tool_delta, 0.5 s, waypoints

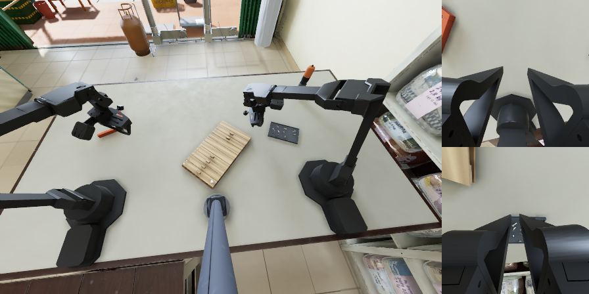R 193 591 470, 40 92 -5, 19 -2 98, 11. L -385 503 359, 0 100 1, 92 1 -40, 34. Head -6 60. Camera 652, 0 87 50, 100 0 0

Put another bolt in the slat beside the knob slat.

R448548541514475517500 L500500500500499501499
